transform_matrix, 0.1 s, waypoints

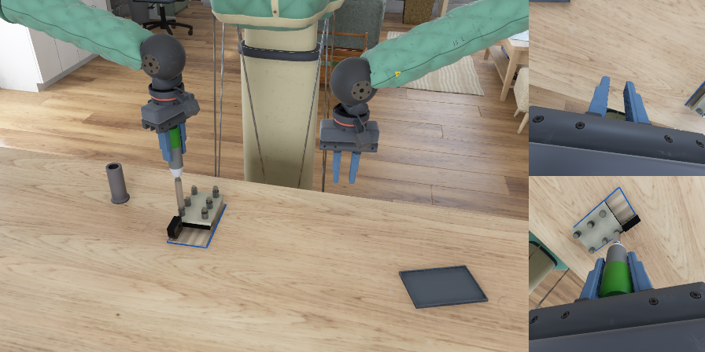R 620 -67 208, 0 0 -100, 94 -35 0, 31. L 588 295 181, 0 0 -100, 15 -99 0, 22. Base. Camera 1413 334 721, -81 -21 -55, -24 97 0
right matrix: 0.347 0.938 0.000 0.620 0.938 -0.347 -0.003 -0.067 -0.003 0.001 -1.000 0.208; gripper: 0.031
left matrix: 0.988 0.151 0.002 0.588 0.151 -0.988 0.001 0.295 0.002 -0.001 -1.000 0.181; gripper: 0.022
base: 0.000 0.000 0.000

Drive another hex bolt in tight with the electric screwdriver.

right matrix: 0.342 0.940 -0.002 0.619 0.940 -0.342 0.003 -0.068 0.003 -0.003 -1.000 0.206; gripper: 0.000
left matrix: 0.988 0.152 0.011 0.588 0.152 -0.988 0.001 0.295 0.011 0.001 -1.000 0.180
